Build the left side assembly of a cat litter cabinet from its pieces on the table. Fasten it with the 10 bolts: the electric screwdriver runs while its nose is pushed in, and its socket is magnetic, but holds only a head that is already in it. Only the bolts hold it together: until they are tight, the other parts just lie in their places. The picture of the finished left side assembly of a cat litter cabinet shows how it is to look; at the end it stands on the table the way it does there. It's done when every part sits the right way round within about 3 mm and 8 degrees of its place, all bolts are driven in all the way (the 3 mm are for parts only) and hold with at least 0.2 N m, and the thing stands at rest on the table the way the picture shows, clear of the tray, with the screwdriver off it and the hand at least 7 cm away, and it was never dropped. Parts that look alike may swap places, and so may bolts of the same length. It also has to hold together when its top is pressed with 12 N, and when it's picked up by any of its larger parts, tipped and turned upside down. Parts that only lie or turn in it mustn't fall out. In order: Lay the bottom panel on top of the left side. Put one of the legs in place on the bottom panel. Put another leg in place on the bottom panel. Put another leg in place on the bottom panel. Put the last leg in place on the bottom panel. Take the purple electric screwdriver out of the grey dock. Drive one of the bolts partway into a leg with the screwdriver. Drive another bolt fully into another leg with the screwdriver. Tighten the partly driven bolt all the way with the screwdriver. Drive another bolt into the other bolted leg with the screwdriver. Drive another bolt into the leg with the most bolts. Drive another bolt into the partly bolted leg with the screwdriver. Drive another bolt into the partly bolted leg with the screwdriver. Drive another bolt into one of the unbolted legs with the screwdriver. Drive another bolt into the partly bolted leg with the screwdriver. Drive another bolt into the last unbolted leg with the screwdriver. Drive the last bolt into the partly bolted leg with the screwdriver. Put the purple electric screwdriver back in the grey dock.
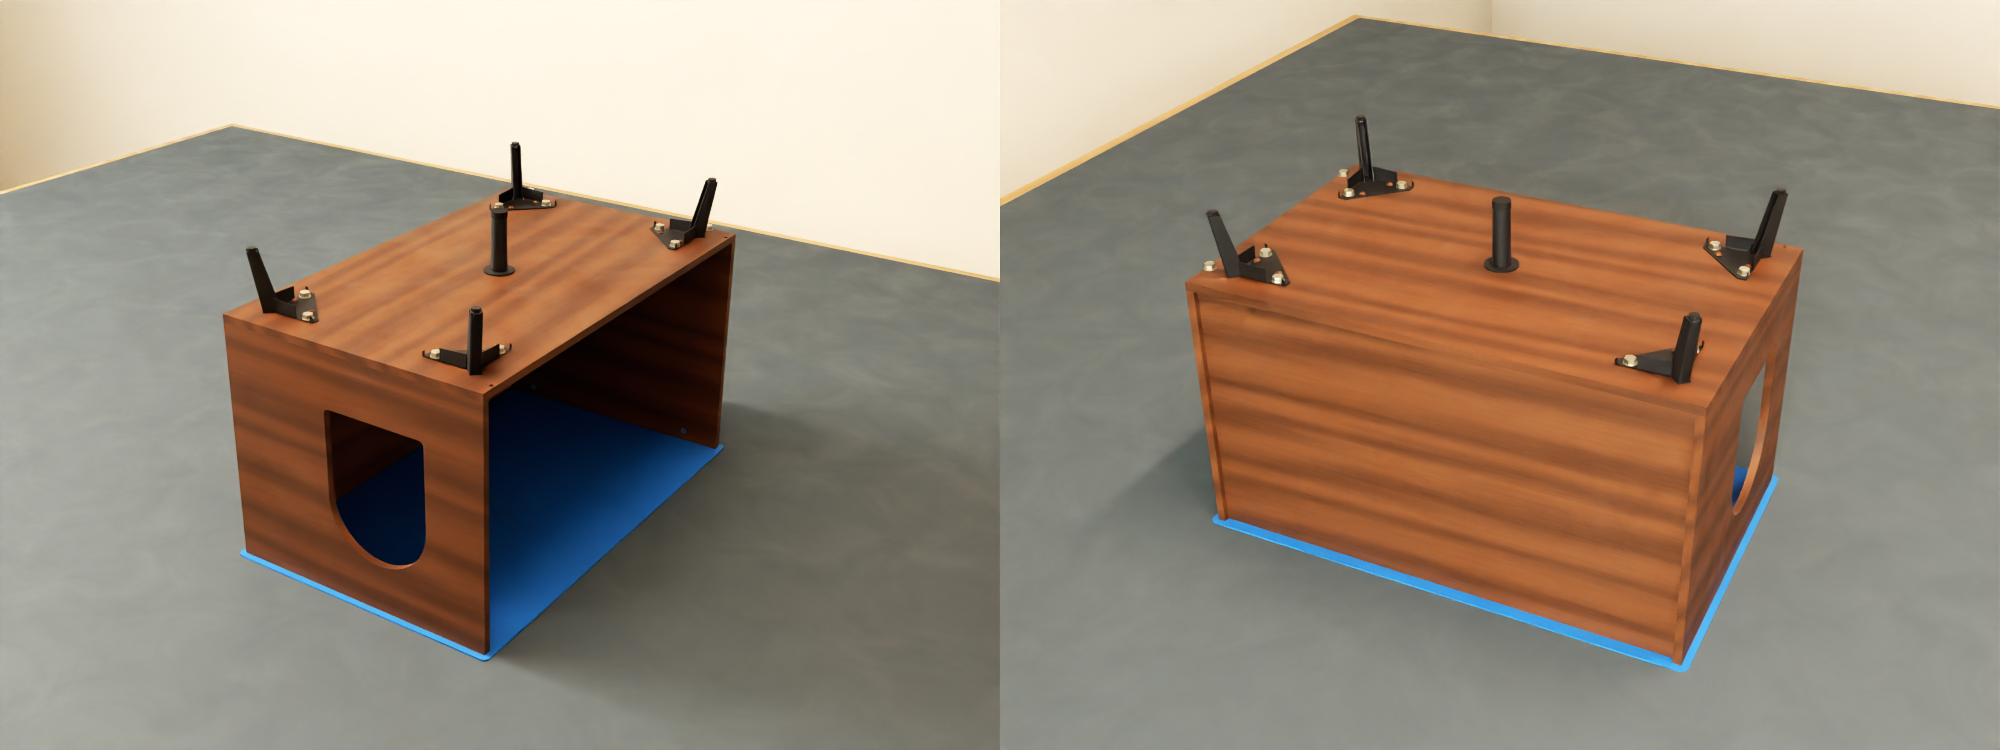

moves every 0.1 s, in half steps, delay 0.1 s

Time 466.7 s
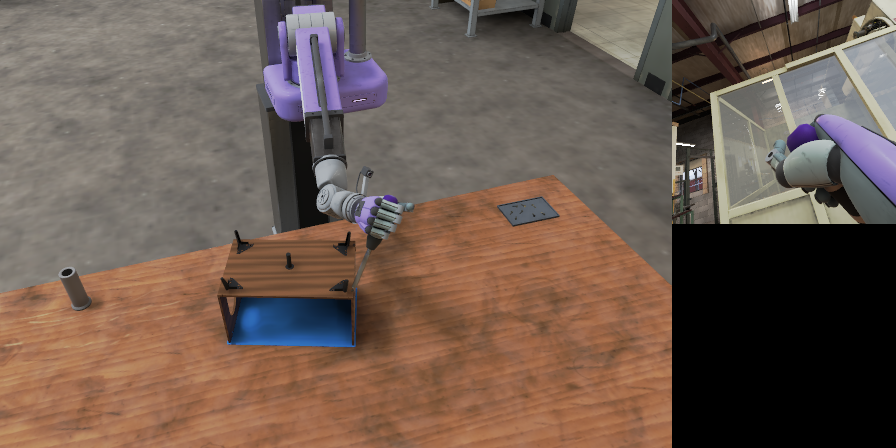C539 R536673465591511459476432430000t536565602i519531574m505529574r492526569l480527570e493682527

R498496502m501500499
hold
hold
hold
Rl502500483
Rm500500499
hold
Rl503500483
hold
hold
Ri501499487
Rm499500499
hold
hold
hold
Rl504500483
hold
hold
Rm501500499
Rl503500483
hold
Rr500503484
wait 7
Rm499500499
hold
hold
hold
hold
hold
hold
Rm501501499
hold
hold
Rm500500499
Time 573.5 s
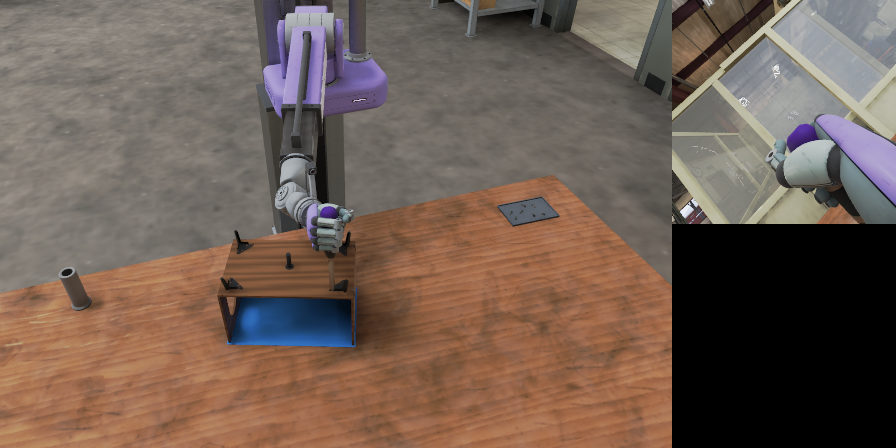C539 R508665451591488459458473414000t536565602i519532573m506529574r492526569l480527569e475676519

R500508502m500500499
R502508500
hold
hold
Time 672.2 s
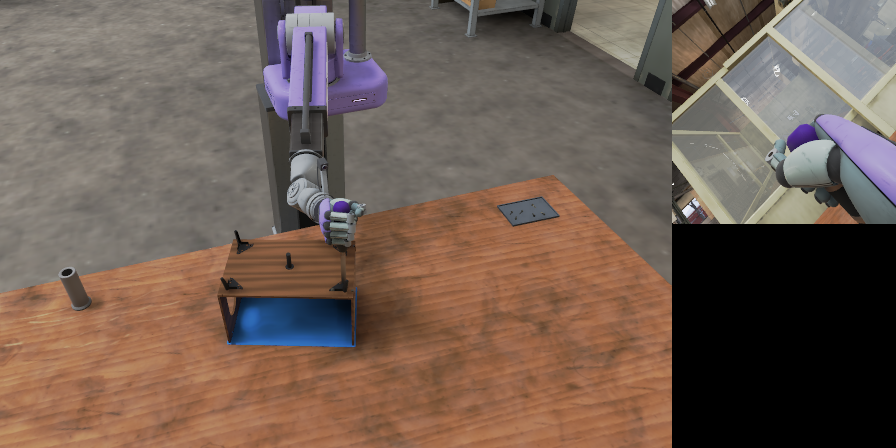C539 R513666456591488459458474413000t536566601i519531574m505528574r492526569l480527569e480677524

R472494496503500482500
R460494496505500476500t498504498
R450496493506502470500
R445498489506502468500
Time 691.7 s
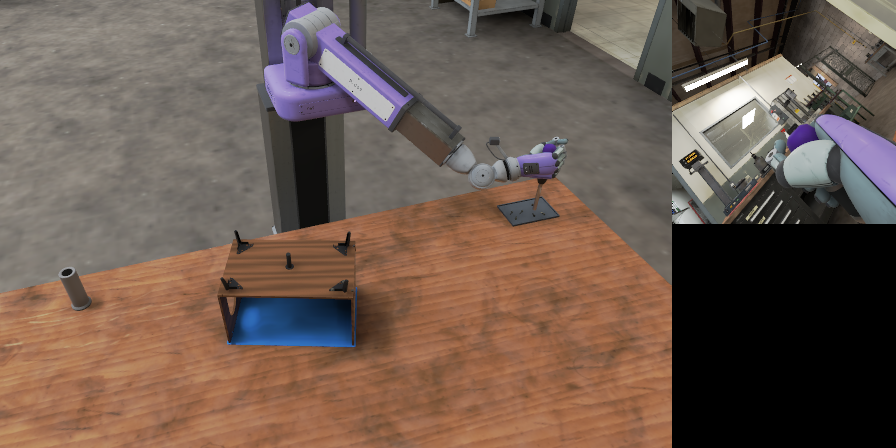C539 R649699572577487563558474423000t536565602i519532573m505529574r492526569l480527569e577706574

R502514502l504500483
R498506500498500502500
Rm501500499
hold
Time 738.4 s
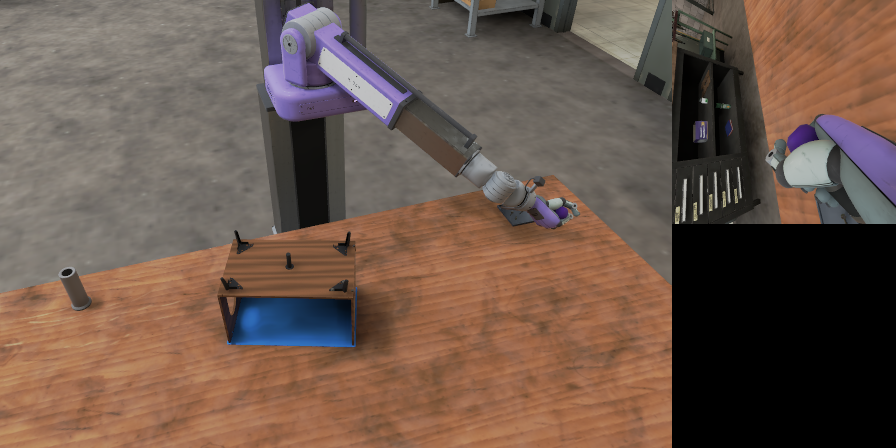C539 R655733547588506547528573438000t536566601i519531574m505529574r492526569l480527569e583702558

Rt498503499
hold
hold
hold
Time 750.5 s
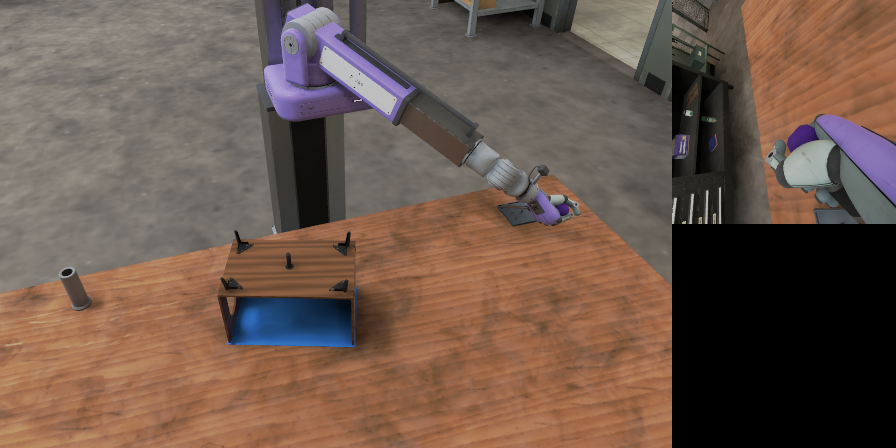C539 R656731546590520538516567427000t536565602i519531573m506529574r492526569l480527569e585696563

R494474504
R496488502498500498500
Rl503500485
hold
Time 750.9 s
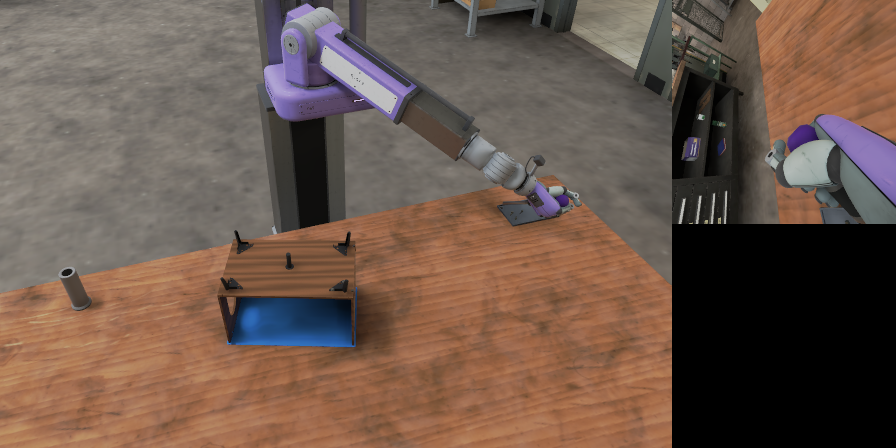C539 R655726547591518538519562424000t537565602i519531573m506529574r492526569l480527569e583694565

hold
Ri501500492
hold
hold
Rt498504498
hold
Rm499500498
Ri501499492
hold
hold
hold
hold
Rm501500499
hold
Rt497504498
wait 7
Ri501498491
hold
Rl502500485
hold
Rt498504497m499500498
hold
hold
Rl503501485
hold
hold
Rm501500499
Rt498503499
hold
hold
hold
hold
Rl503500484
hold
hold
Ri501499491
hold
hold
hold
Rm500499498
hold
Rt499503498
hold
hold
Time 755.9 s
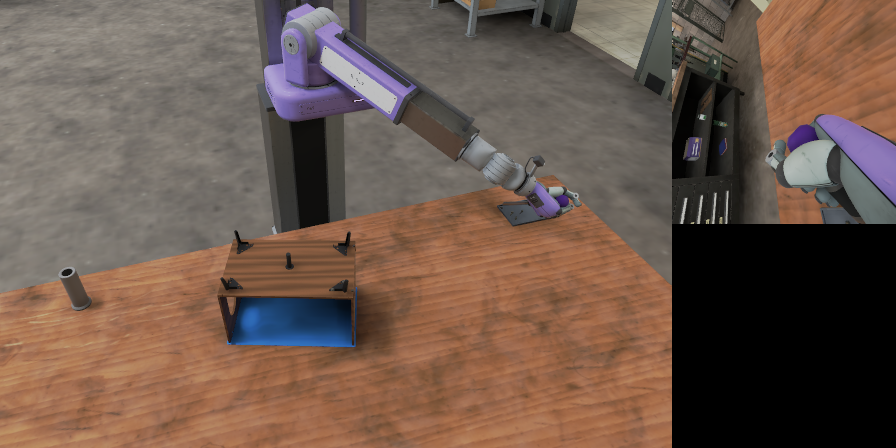C539 R655726547591518538519562424000t536565601i519531574m506529574r492526569l480527569e583694565

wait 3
Rm499500499
hold
Rl502500483
hold
hold
Rm501500498
Ri500499492
Rr500503485
Rt498503498l503500483
hold
hold
R498492500t498503499m500501499
R500484500
R498478498
R494480494506500496500i501499492
R489486491511500489500
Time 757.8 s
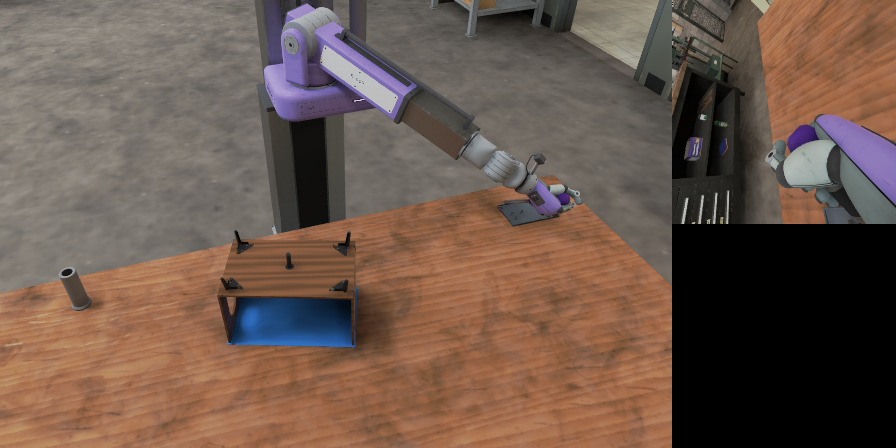C539 R655724547591517538520562424000t536565602i519531574m506529574r492526569l480527569e582692565

R485492487515500483500m500500498
R481496483517498479500t498504498
R477498481517498477500l503500482
R477500481517500477500
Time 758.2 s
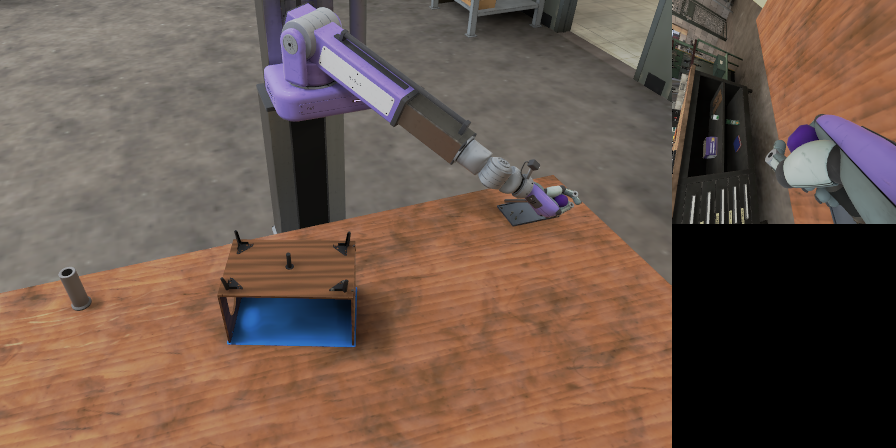C539 R652722543592501539529567431000t536565602i519531574m506529574r492526569l480527569e577697560

R481502485515500479500m500499498
R483504489511500481500
R488510497507498490500
R490514501504500496500
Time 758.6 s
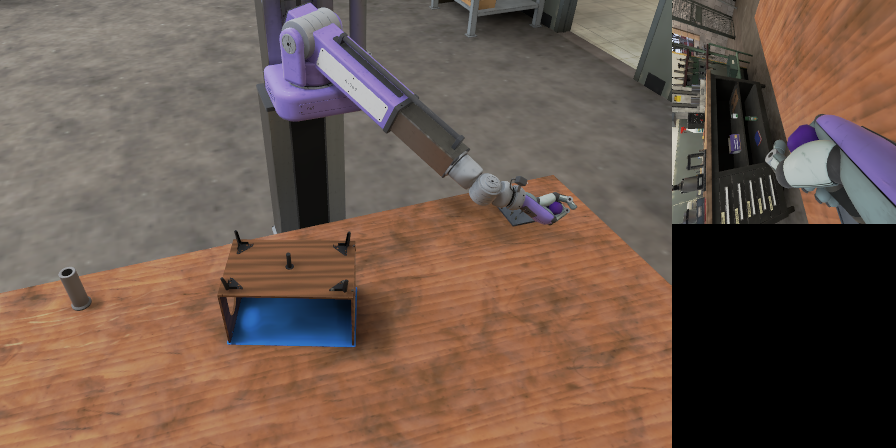C539 R649722540591483538539568438000t536565602i519531574m505529574r492526569l480527569e574704557

R492516502
R494512504500500500500
hold
Ri502500492m500500499
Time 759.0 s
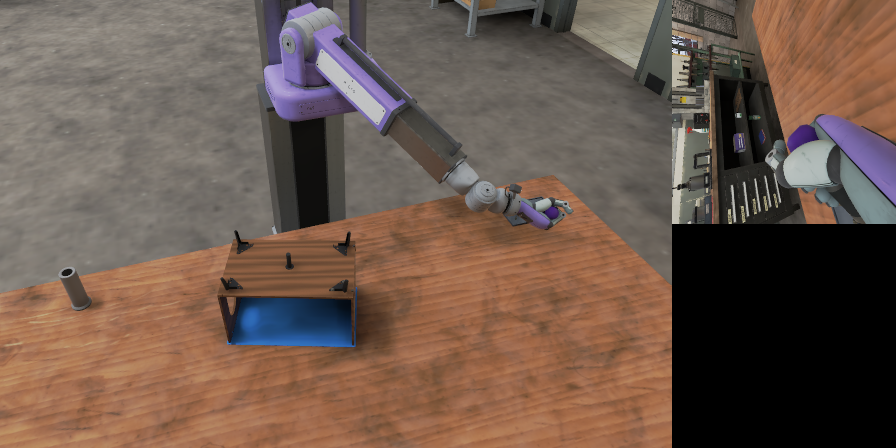C539 R648726541590481538540568438000t536565602i519531574m505529574r492526569l480527569e573707557

hold
hold
hold
hold
hold
Ri501499491
hold
hold
Rr500503484
hold
hold
hold
hold
Ri500499491
hold
hold
hold
hold
hold
hold
hold
hold
Ri501498492
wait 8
Rt497504498
hold
hold
Ri502499491
hold
hold
Rt498504498
hold
Rl503499481
Ri501499491
hold
hold
Rl503500482
Rt498504497m501500498
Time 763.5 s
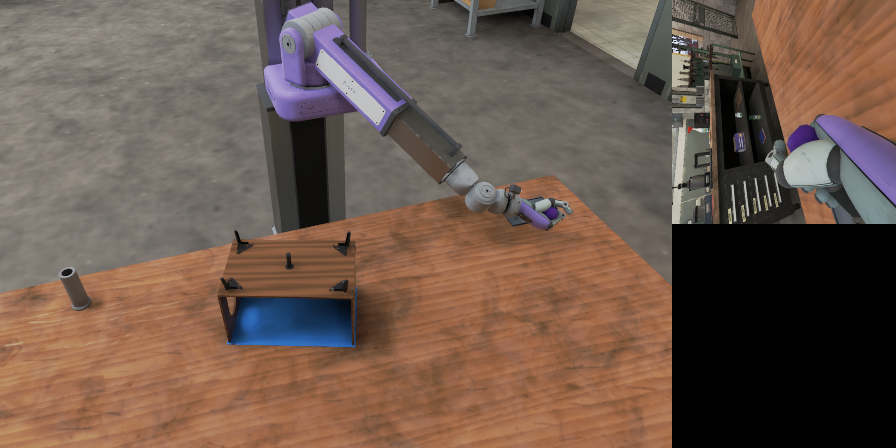C539 R648726541590482538540568438000t536565602i519532573m506529574r491526569l480527569e573707557

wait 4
Rm500500498
hold
Rt499503499i501500491
Rm499500499
hold
hold
Rt498504498l504500483
hold
hold
hold
Ri500499492l503500483
hold
hold
Rr499503485
hold
Rm501500499
Ri501499492
Rl503500484
R500500502
R500502502502498502500
R500502504
R498500504
R496498506m500500498r500503484
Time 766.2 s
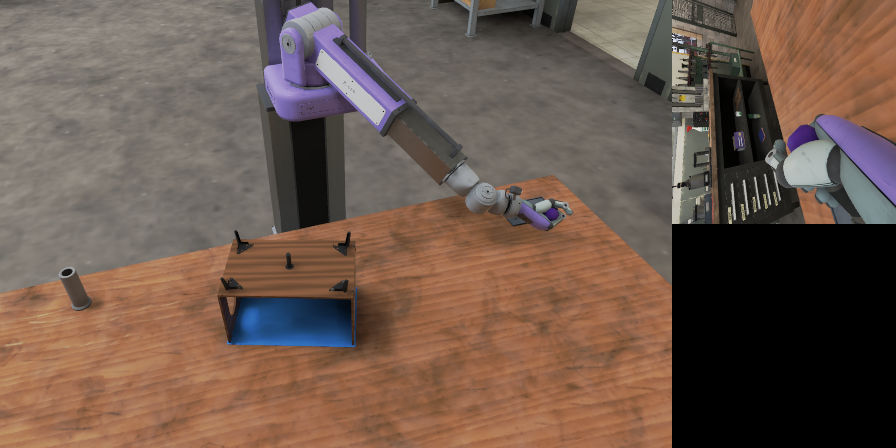C539 R648727541590481539540568439000t536565602i519532573m506529574r491526569l480527569e574708557

R496498506502500502500
Rt497503498
hold
hold
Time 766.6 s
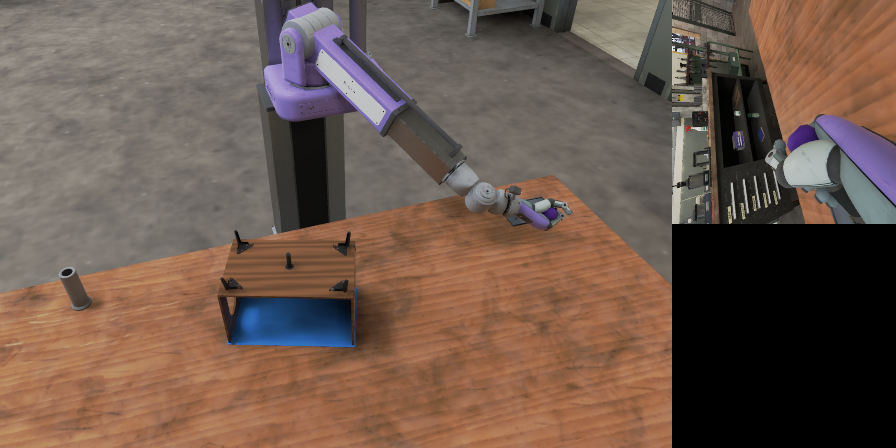C539 R648727542590481539540569440000t536565602i519532573m506529574r492526569l480527569e573708557

hold
Rm499500499
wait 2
Rt498503499i501498492l503501485
hold
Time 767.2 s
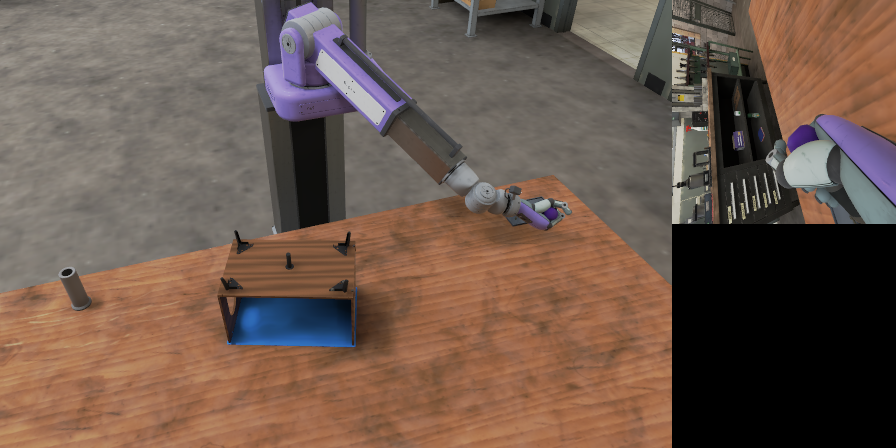C539 R648727542590481539540569440000t536565601i519532573m505529574r492526569l480527569e573708557

hold
Rm501500498
Rr500503484
hold
Ri502499492
hold
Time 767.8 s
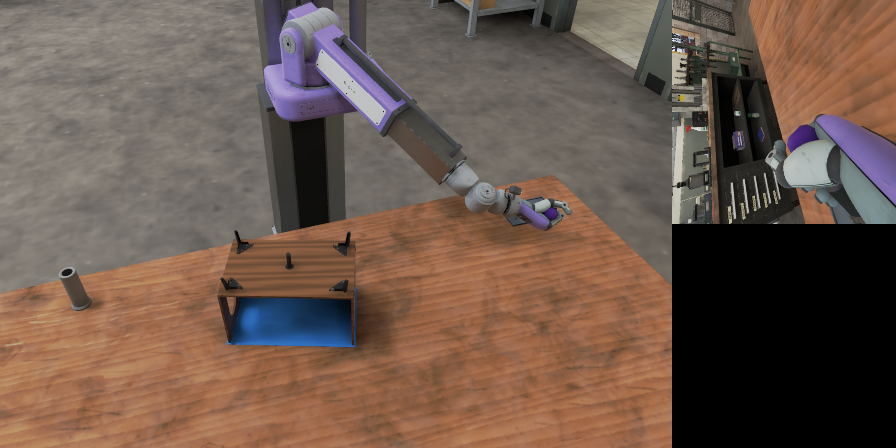C539 R648727542590481539540569440000t536565602i519531574m506529574r492526569l480527569e573708557

hold
Rt499504498l502500484
Rm500499498
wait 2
Ri501499491l503500484
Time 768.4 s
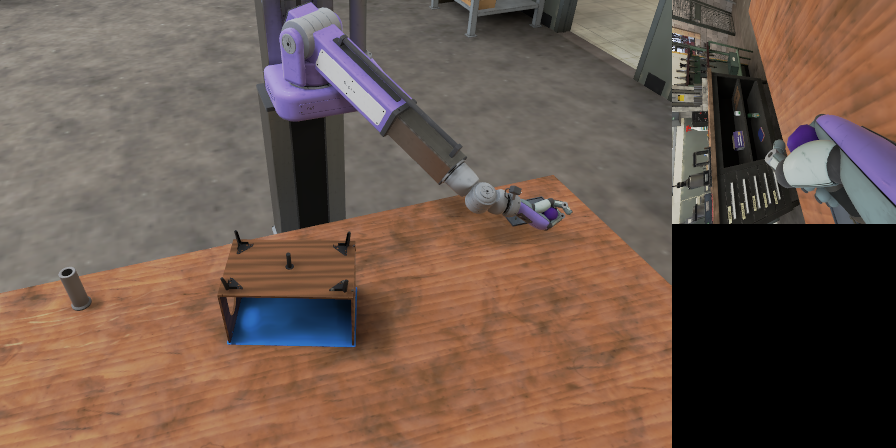C539 R648727542590481539540569440000t537565602i519531574m506528574r492526569l480527569e573708557

hold
hold
Rt498504497
Ri500499491
Rm499500499
Rt498504498
hold
hold
hold
hold
Rm501500499
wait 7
Rl503500483
Ri501500492
hold
R500498502t497504498
Rm500501498
R498498504
R496498502
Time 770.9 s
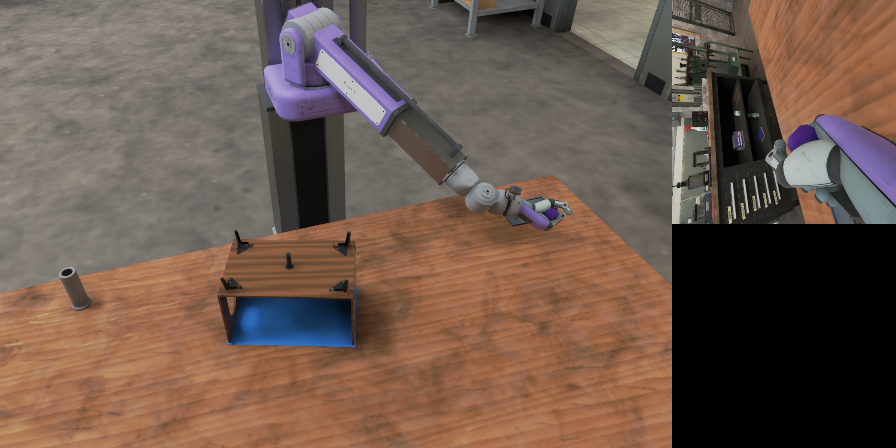C539 R648727542590481539540569440000t536566602i519532574m506529574r492526569l480527569e574708557

R496500502502500502500
R498504500504500502500i501499492
R498506498504500504500m499500498
R500508496506500506500
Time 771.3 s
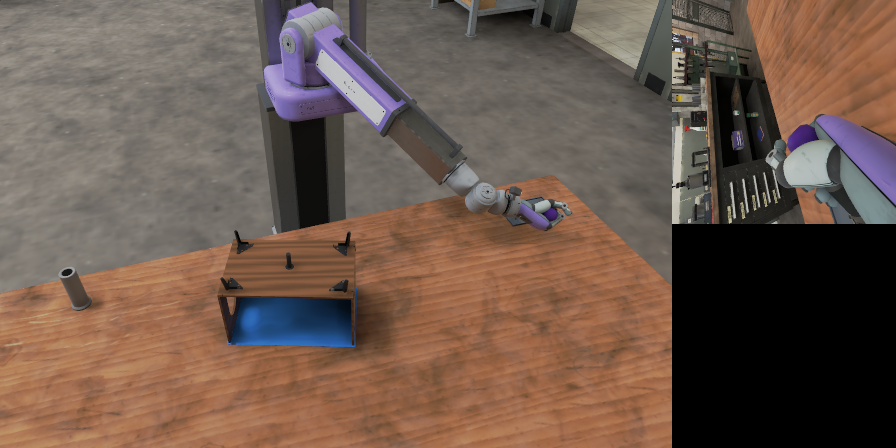C539 R648728542590481539540570441000t536566602i519532574m506529574r492526569l480527569e574709557

R500508496508500506500m500499498
R498506498
R496500500
R496496500
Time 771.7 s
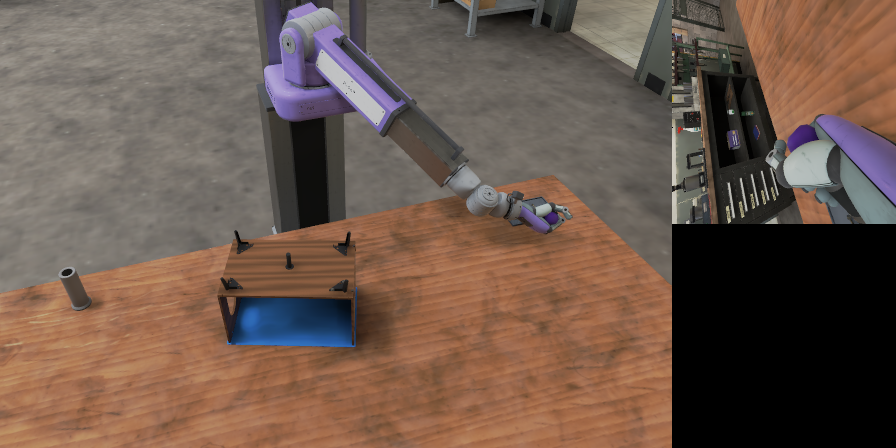C539 R648730541591482538538574444000t536566602i519532574m505529574r492526569l480527569e574709556

hold
hold
Rm500500499
Rt498503498i501498492
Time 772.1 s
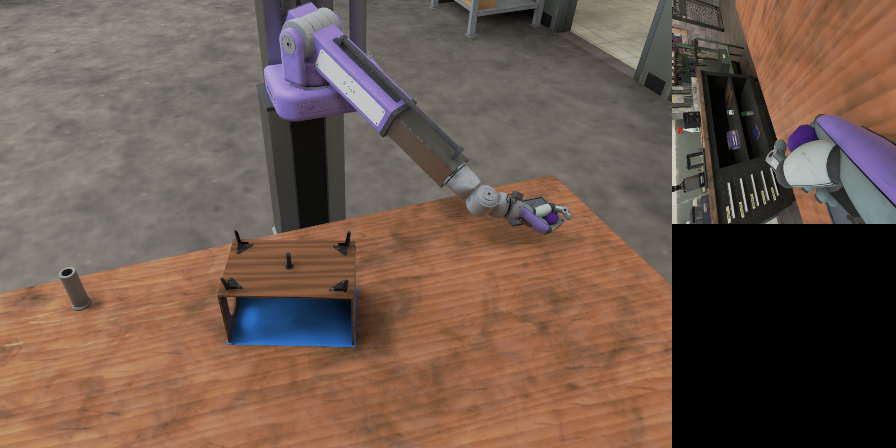C539 R648730541591482538538574444000t536566602i519532574m506529574r492526569l480527569e574709556

R498496502
hold
hold
hold
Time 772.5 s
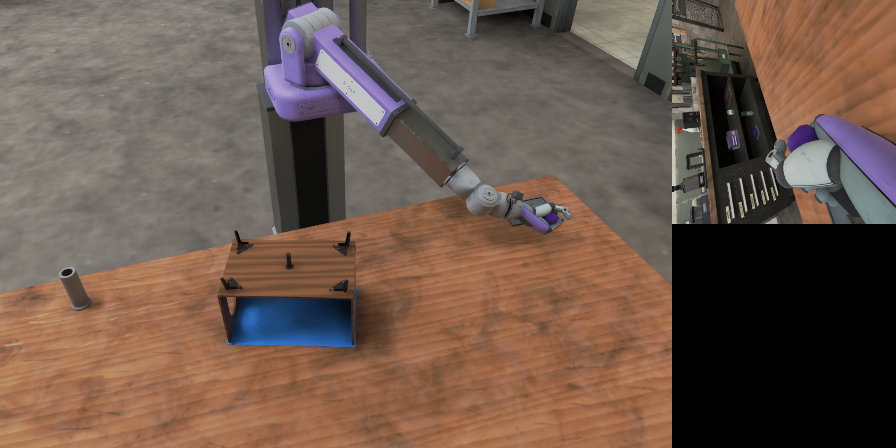C539 R648729541591482538538574444000t536565601i519531574m505529574r492526569l480527569e574709556

Rt499503499
hold
R498496500
R498492498
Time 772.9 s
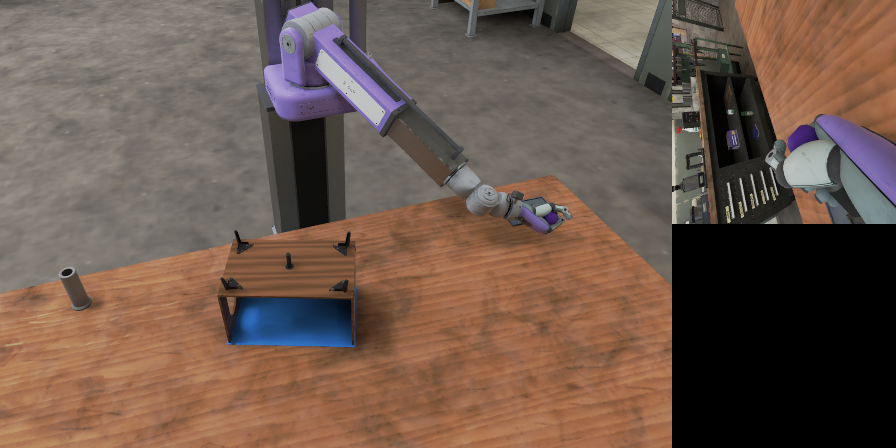C539 R648729541591482538538574444000t536565602i519531574m505529574r492526569l480527569e574709556

R500490498i501499491
R500490498t498504498
R498484500498500498500
R494470504492500496500
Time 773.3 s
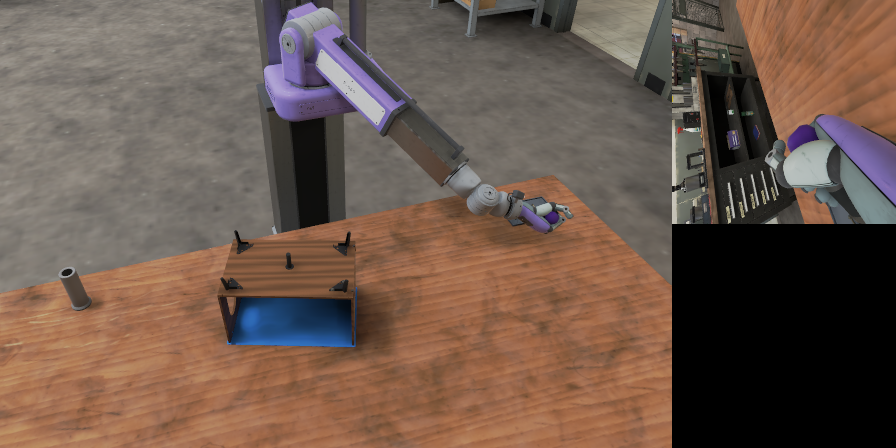C539 R649728541591482538538574444000t536565602i519531574m505529574r492526569l480527569e574708555

R492460508486500495500
R493460512486500495500
R495470510490500495500
hold
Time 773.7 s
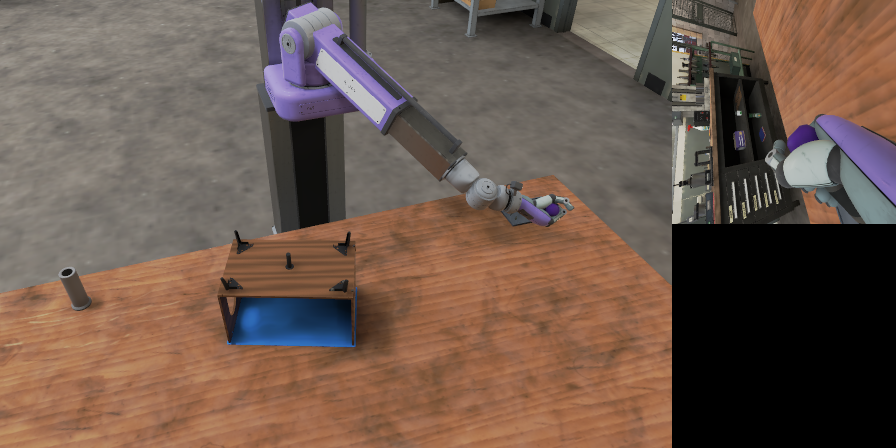C539 R648721542590481540541567438000t536565602i519531574m505529574r492526569l480527569e573704558

hold
hold
R498496500t498504497
hold
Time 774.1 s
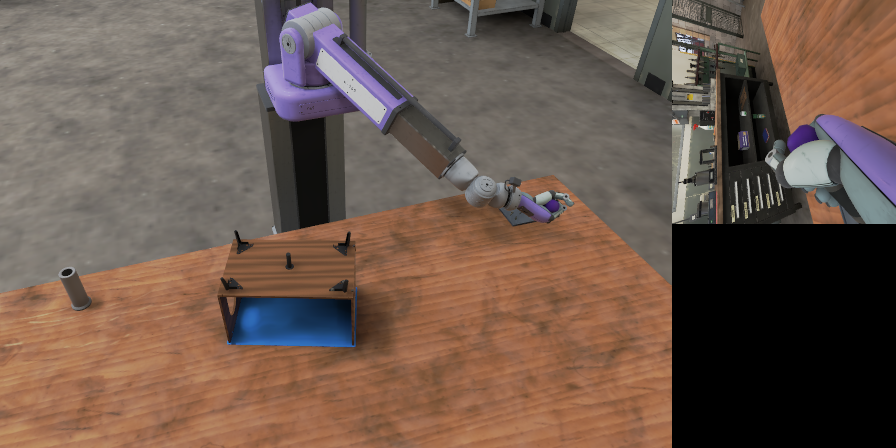C539 R648720542590481540542565437000t536566601i519531574m505529574r492526569l480527569e573704558

hold
Rt498504498
hold
Rm500499498l503500482
hold
R498496502500500502500
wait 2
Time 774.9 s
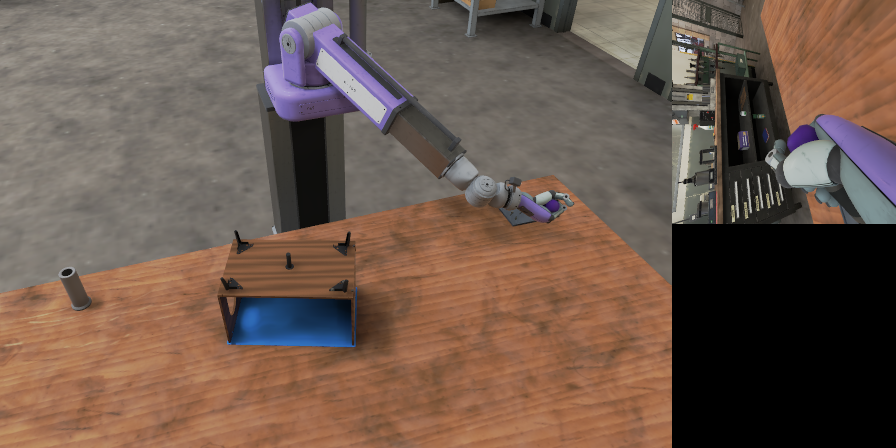C539 R648720542590481540542566437000t536565602i519531574m506528574r492526569l480527569e573704558

hold
hold
Rm500500499
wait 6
Rm500501498
hold
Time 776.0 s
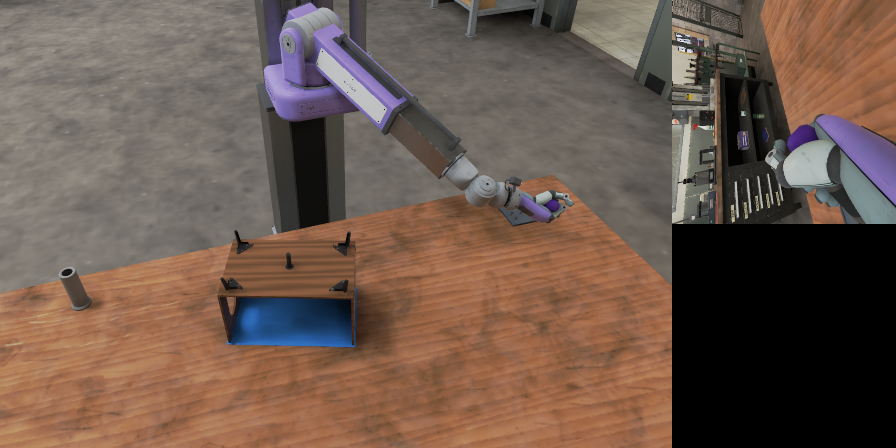C539 R648720542590481540542566437000t536565601i519531574m505529574r492526569l480527569e573704558

hold
hold
hold
hold
Rm500500499
hold
hold
hold
Rm500499498
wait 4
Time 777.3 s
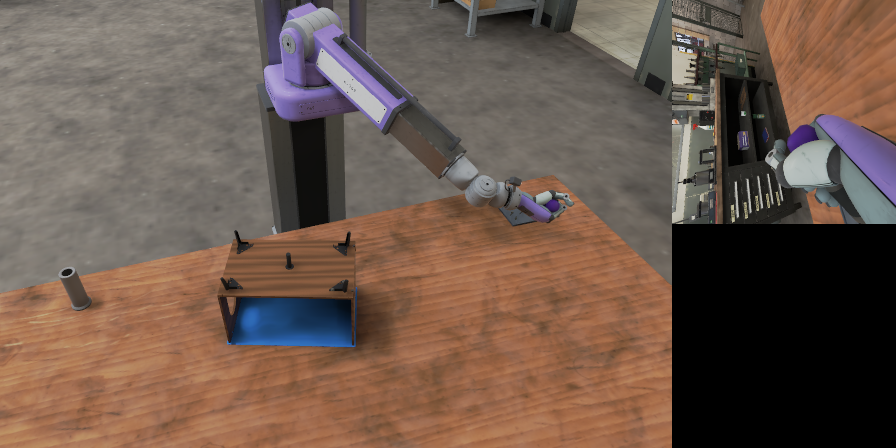C539 R648720542590481540542566437000t536565601i519531574m505529574r492526569l480527569e573704558

Rm500500499
R498490498
R496476496
R489464491
R477458481496502500500
R458458472490502499500
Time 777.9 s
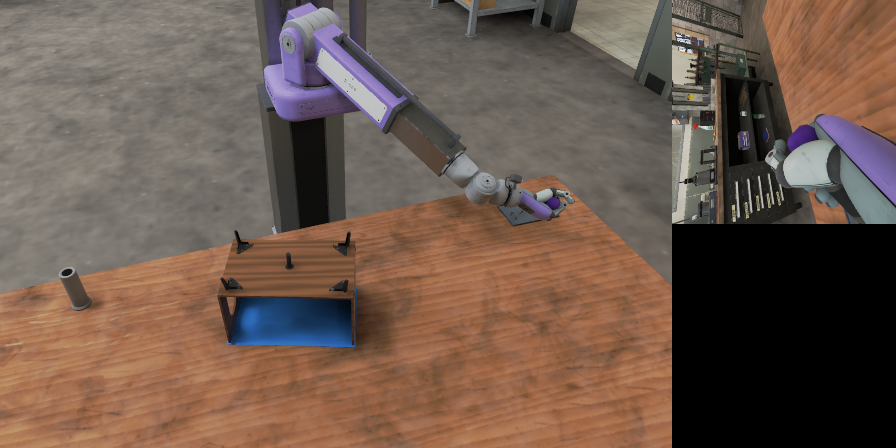C539 R646716541590481540542565437000t536565601i519531574m505529574r492526569l480527569e571699556

R442456465488504497500
R428454458486504497500
R419450456484504497500t497504498
R413450457482504497500
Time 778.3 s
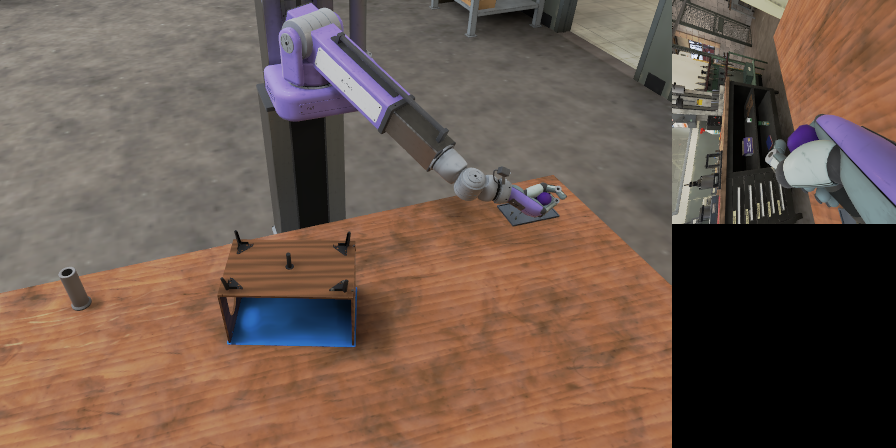C539 R634707533590483539541558430000t536565601i519531574m505529574r492526569l480527569e558692552

R409452457482504497500l503500483
R407452455482504497500
R405450455482506495500
R405450455482506495500
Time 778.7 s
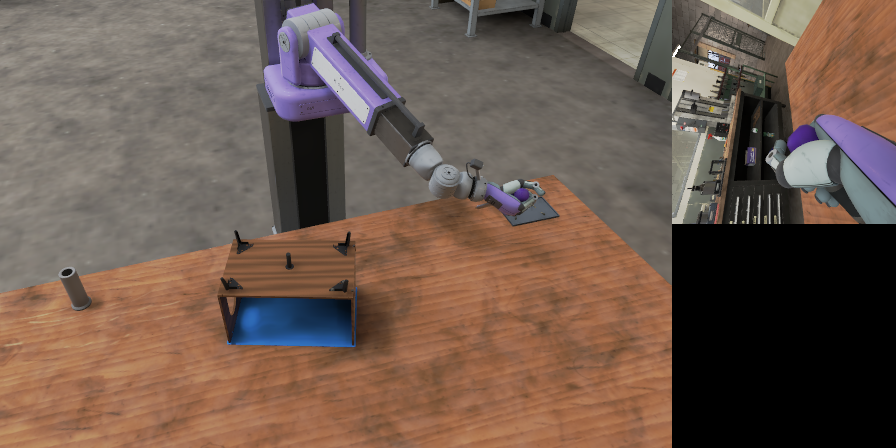C539 R616698524591486539540548422000t536565602i519531574m505529574r492526569l480527569e542686547

R405450453482504495500
R407452451482504495500t498504498
R409454451482504495500
R407454451482502495500
